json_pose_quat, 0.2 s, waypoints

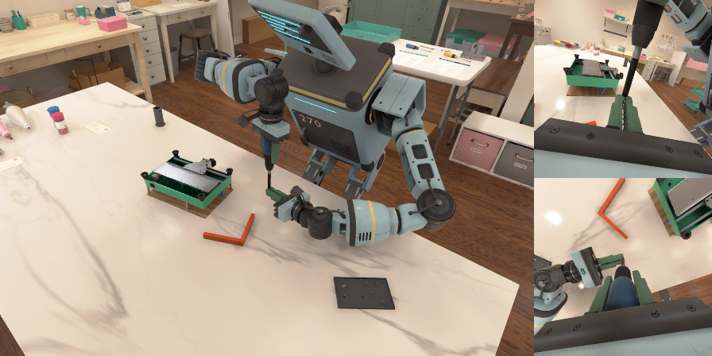R 451 33 244, 2 0 -100, -17 -99 0, 34. L 454 42 111, -14 -99 -7, -99 14 0, 4. Base. Camera 1126 597 827, -61 -52 -60, -65 76 1
{"right": {"position": [0.451, 0.033, 0.244], "rotation": [0.001, -0.996, 0.085, -0.008], "gripper": 0.034}, "left": {"position": [0.454, 0.042, 0.111], "rotation": [0.514, 0.481, -0.552, 0.448], "gripper": 0.004}, "base": [0.000, 0.000, 0.000]}

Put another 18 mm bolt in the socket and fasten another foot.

{"right": {"rotation": [0.000, -0.996, 0.085, -0.007], "gripper": 0.000}, "left": {"rotation": [0.514, 0.481, -0.551, 0.448], "gripper": 0.015}}
